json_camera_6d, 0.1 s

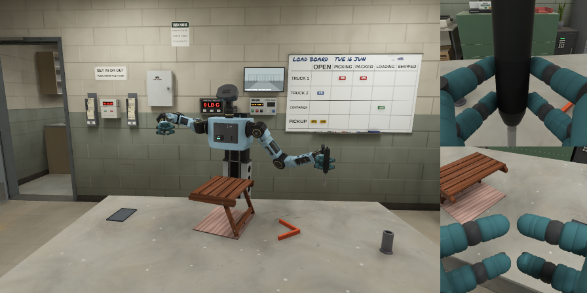R -351 -91 1702, 30 50 -82, -95 6 -31, 5, tips 19 -11 109, 19 10 109, -19 10 109, -19 -10 109. L 558 98 1378, -20 18 -96, -98 -4 20, 21, tips 19 18 130, 19 -18 130, -19 -19 130, -19 18 129. Base. Camera 625, 0 -98 -18
{"right": {"position": [-0.351, -0.091, 1.702], "rotation": [0.104, -0.867, -0.488, -0.950, 0.059, -0.307], "gripper": 0.005, "thumb": [0.019, -0.011, 0.109], "index": [0.019, 0.010, 0.109], "middle": [-0.019, 0.010, 0.109], "ring": [-0.019, -0.010, 0.109]}, "left": {"position": [0.558, 0.098, 1.378], "rotation": [0.000, -0.984, -0.180, -0.980, -0.036, 0.197], "gripper": 0.021, "thumb": [0.019, 0.018, 0.130], "index": [0.019, -0.018, 0.130], "middle": [-0.019, -0.019, 0.130], "ring": [-0.019, 0.018, 0.129]}, "base": [0.000, 0.000, 0.000]}

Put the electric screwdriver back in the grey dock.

{"right": {"position": [-0.351, -0.091, 1.702], "rotation": [0.104, -0.866, -0.489, -0.950, 0.059, -0.307], "gripper": 0.005, "thumb": [0.019, -0.011, 0.109], "index": [0.019, 0.010, 0.109], "middle": [-0.019, 0.010, 0.109], "ring": [-0.019, -0.010, 0.109]}, "left": {"position": [0.558, 0.097, 1.378], "rotation": [0.000, -0.984, -0.180, -0.980, -0.036, 0.197], "gripper": 0.006, "thumb": [0.019, -0.003, 0.120], "index": [0.019, 0.016, 0.110], "middle": [-0.019, 0.017, 0.109], "ring": [-0.019, -0.017, 0.109]}, "base": [-0.032, 0.057, -0.061]}
